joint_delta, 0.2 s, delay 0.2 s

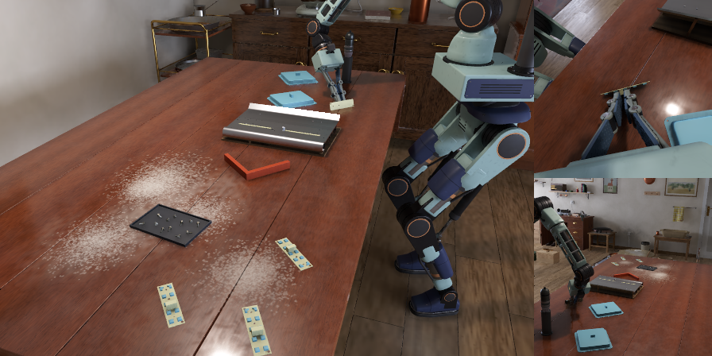R joints 42 57 13 90 10 68 -155, 404 -128 24, -28 57 -77, 89 45 1, 7. Torso joints 329. Base. Camera 632 1401 554, 2 -87 -49, -100 -2 0

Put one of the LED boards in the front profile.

R495483499505496513509493
